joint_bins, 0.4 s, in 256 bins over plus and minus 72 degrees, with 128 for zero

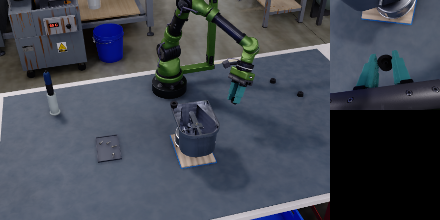R joints -18 20 25 103 -62 80 -68, 374 174 174, 29 -36 -89, -93 -31 -18, 28. Camera 1641 -423 1209, -76 19 -62, 25 97 -2

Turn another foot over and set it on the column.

117 122 116 139 86 154 113 0
